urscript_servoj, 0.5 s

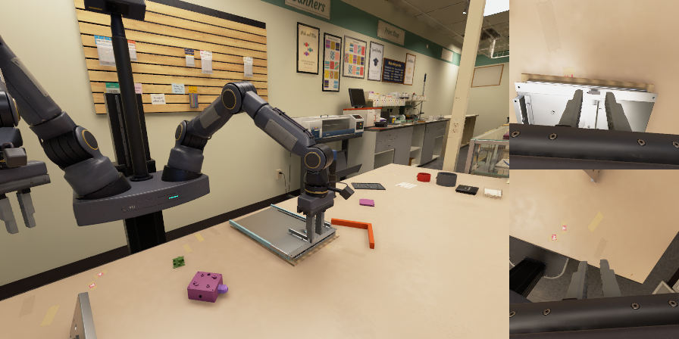R joints 24 13 15 117 -30 52 -17, 371 -302 963, 0 0 -100, 46 -89 0, 16. L joints -1 65 -30 57 9 57 166, 618 319 819, -1 0 -100, 4 -100 0, 30. Torso joints 530. Base. Camera 997 -178 1163, -78 58 -24, 61 79 -4
servoj([0.4202, 0.2213, 0.2672, 2.0364, -0.5264, 0.9032, -0.3005]) # right
rq_move(218) # right
servoj([-0.0157, 1.1410, -0.5306, 0.9981, 0.1610, 0.9920, 2.8896]) # left
rq_move(186) # left
set_torso([0.530])
set_base([0.000, 0.000, 0.0000])

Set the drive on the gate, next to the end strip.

servoj([-0.0574, 1.0532, -0.5529, 1.0064, 0.1489, 1.0794, 2.8936]) # left
set_base([0.000, 0.000, -0.0001])
